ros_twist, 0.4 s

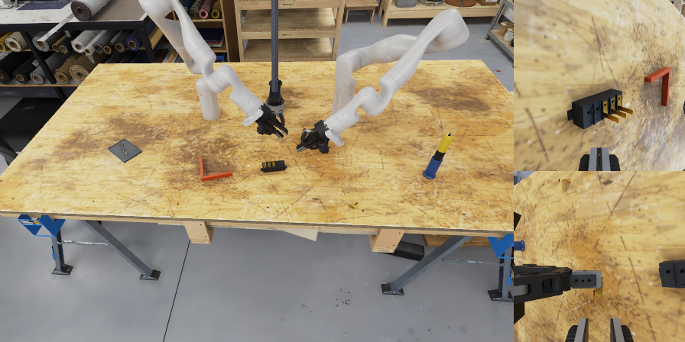R 411 43 183, 1 67 -74, 0 -74 -67, 18. L 431 127 123, 0 -72 -69, 10 -69 72, 0. Camera 1360 70 965, -68 -10 -73, -8 99 -5

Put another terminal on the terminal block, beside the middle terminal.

right_twist: {linear: {x: 0.000, y: 0.000, z: 0.000}, angular: {x: 0.00, y: 0.00, z: 0.00}}
right_gripper: {position: 0.018}
left_twist: {linear: {x: -0.006, y: -0.028, z: 0.000}, angular: {x: -0.05, y: -0.13, z: -0.13}}
left_gripper: {position: 0.000}
